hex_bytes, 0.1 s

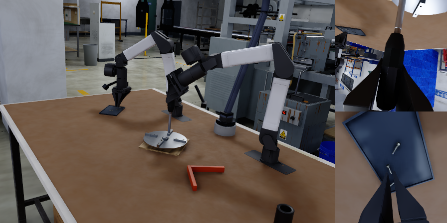R -241 501 1588, 0 100 0, -92 0 39, 9. L 31 352 1225, -75 60 27, -34 0 -94, 29. Camera 531, 2 31 95, 100 -6 0

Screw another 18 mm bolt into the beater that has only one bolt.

800800800800800800E1B800800800800800800C27
